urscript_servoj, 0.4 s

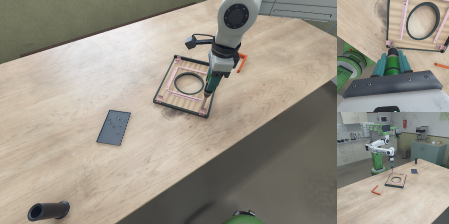R joints 75 88 -97 109 -94 84 -20, 716 -138 182, 1 1 -100, 82 -58 0, 31. Torso joints 415. Base. Head -31 59. Camera 500 160 560, 44 -27 -86, -52 -85 0
servoj([1.3101, 1.5386, -1.6844, 1.9095, -1.6368, 1.4593, -0.3501])
rq_move(171)
set_torso([0.415])
set_base([0.000, 0.000, 0.0000])
set_head([-0.5457, 1.0326])

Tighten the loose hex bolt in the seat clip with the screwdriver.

servoj([1.4039, 1.4932, -1.6620, 1.8720, -1.5760, 1.4222, -0.4904])
rq_move(254)
